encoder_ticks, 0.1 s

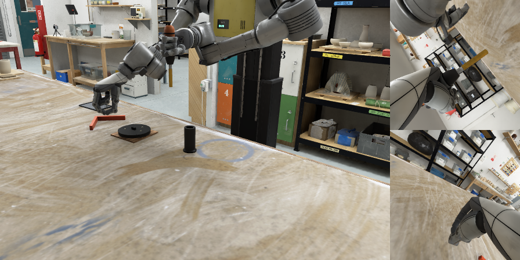R joints 43 11 -46 78 -4 -88 78, 740 -72 124, 12 -3 -99, 89 -44 12, 0, tips 19 46 122, 19 57 123, 7 48 68, -11 46 61. L joints 67 48 -92 121 -17 -97 20, 665 182 348, 69 72 -6, -72 70 5, 0, tips 22 -64 115, 22 -41 73, 5 -40 72, -10 -37 66. Torso joints 782. Base. Camera 1307 857 457, -69 -63 -35, -67 74 1
2541,2174,1529,2937,2001,1050,2936,0,19,46,122,19,57,123,7,48,68,-11,46,61,2813,2598,996,3419,1856,941,2278,0,22,-64,115,22,-41,73,5,-40,72,-10,-37,66,782,0,0,2048

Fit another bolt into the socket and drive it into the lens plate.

2549,2218,1516,2962,1984,1131,2901,0,20,52,119,21,53,120,7,48,68,-11,46,61,2813,2599,999,3421,1859,941,2279,0,24,-71,111,22,-50,61,6,-50,64,-11,-45,60,782,0,0,2048
